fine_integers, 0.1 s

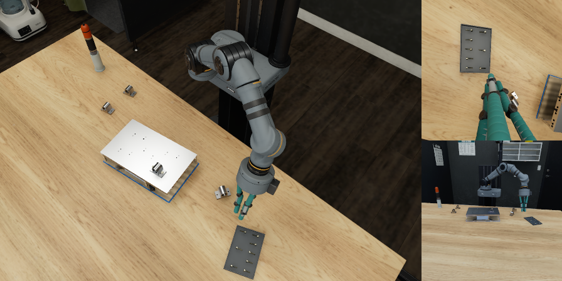R 493 436 73, 33 5 -94, 89 -34 29, 17. Base. Camera 863 641 1080, -42 -38 -83, -67 74 0
49287,43599,7261,24183,17059,4514,1689,0,0,0

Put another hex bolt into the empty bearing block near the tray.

50416,45030,7262,22953,20595,4228,1690,0,23,0
